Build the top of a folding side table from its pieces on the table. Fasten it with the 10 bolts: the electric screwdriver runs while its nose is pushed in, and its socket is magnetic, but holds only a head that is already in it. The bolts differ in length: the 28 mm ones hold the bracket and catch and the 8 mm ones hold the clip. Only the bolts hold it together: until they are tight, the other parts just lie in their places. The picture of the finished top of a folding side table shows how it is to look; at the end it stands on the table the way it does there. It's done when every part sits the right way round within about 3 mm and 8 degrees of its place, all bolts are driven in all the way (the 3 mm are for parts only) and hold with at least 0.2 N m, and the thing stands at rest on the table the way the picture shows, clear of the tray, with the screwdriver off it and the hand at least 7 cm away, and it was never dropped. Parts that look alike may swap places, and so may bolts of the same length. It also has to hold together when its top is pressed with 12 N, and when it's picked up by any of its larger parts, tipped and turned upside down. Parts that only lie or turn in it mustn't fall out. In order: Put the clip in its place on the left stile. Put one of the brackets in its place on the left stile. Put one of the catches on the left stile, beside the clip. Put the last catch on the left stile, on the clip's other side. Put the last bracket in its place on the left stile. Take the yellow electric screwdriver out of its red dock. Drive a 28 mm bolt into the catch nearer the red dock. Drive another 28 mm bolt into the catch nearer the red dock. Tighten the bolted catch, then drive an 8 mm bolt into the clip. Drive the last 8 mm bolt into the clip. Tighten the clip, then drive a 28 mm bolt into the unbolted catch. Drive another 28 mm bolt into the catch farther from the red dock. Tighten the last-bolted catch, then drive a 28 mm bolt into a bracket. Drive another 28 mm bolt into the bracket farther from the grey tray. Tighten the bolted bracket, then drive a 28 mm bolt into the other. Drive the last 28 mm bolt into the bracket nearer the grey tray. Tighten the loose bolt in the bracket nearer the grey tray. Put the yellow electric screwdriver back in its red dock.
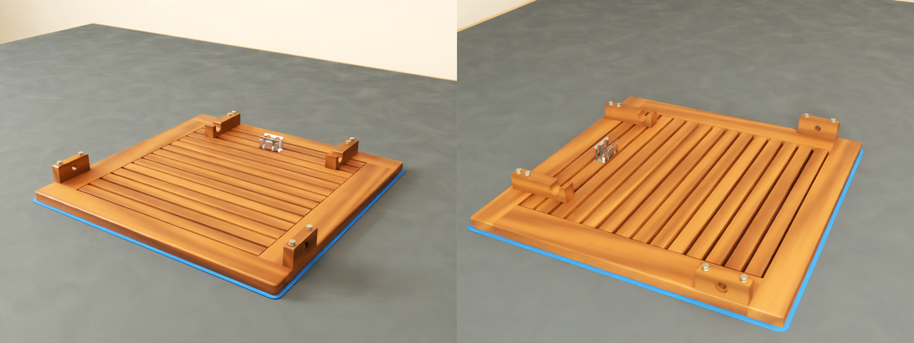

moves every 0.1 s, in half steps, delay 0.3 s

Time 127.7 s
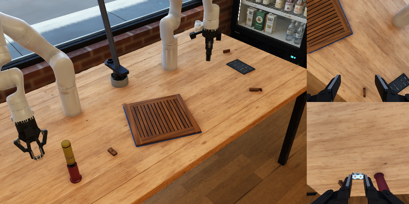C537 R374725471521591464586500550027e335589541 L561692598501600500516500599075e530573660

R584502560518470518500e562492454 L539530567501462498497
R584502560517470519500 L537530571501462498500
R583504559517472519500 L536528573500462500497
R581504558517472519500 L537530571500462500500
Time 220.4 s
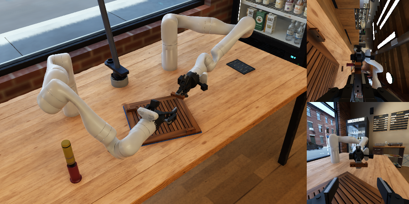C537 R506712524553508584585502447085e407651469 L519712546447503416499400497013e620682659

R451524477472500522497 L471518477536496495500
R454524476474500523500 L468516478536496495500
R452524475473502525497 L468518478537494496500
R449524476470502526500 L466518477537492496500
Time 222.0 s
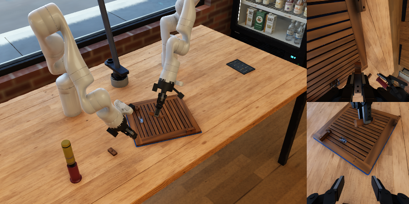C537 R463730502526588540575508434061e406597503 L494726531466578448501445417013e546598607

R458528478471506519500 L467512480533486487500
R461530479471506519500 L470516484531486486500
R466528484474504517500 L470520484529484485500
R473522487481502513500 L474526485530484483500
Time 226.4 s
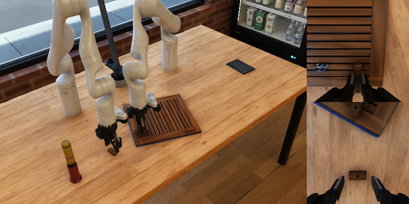C537 R444741492500600499567500426061e423591522 L475741519499600500525500403013e488620585

R501512498 L500506500
hold
hold
R500500500
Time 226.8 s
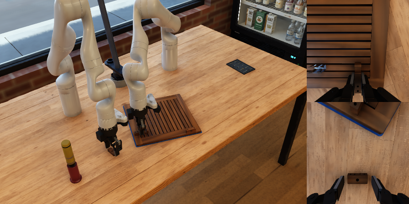C537 R445745492500600499567500426061e424593519 L475742519499600500525500403013e488621585

R500500500500500500460
R500500500500500500460
R500500500500500500460
R500500500500500500460
R500500500500500500490
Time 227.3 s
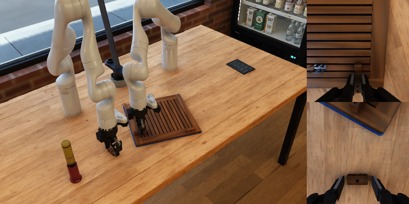C537 R444745492500600499567500426061e425593518 L475742519499600500525500403013e488621585

R500500500500500500490
R500500500500500500490
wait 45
L500504500500500500516
hold
hold
hold
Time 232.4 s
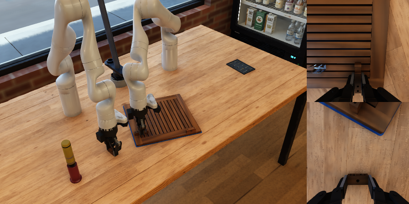C537 R444745492500600499567500426044e425593518 L475742519499600500525500403013e488621585

R500498500 L500496500
R498492499 L500490500
R498480499 L502482501
R500468500 L500470500
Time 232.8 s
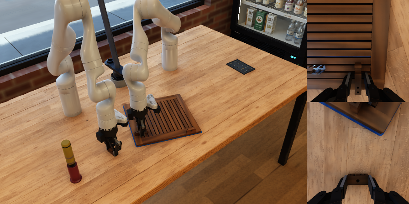C537 R444745492500600499567500426044e425593518 L475743519499600500525500403029e488621585

R504458502500496500500 L500460500
R505454504501490498500 L502448501497504501500
R506456507504484497500e460478514 L505438504494510504500
R509464509507478494500 L506432507489518504500
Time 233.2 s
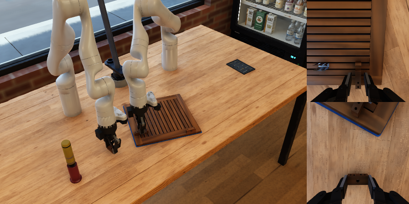C537 R444740492500600499568499426044e423591521 L475738519499600500525500403029e488619586

R515474511508470493500 L507430512487526505500e538434545
R515478511509466491500 L508428515483530507500
R512480512509464491500 L517426515481532507500
R510480511509462491500 L517428521481534507500
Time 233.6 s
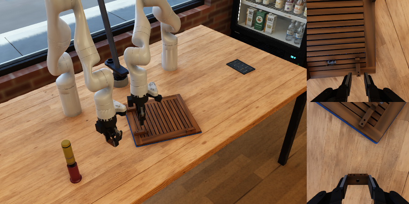C537 R446733493502600501575499434044e416586525 L476727520497600496518496402029e491611592

R511480514510462489500 L519434525481532507503
R514482513510464489500 L528444529481530507500
R515484511510464489500 L531458537480530504500
R515486514508464488500 L534470545479530501494
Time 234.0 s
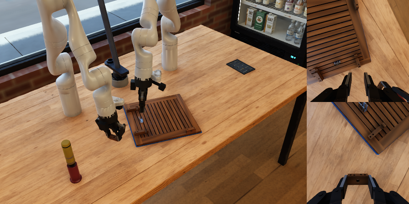C537 R449728496507599509591497459044e409585522 L479710524489598483493482402029e501596604

R515486514507464486500 L534478549479530501500
R516488517507464486500 L539486554479528501500
R516490517505464485500 L538486551479528501500e566472567
R518488518505464485500 L530488545482524500500
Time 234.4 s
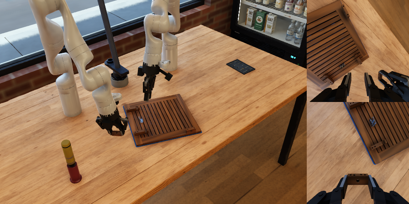C537 R451724499511598516598492481044e403586519 L484703531483595473475470408031e512585618

R517490519505464485500 L522494533485520499500
R517494519505466485500 L510504516489514499500
R517498519504466482500 L503514504
R518498518504466482500 L496516498499502502500
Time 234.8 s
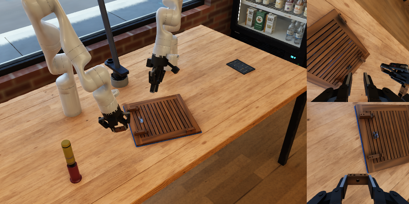C537 R456721503516596524598481510044e399587515 L492700542476590463456456422027e524579631

R518498518504468482500 L495514497
R518498518502468481500
R516500517502468481500
R518500518502468481500
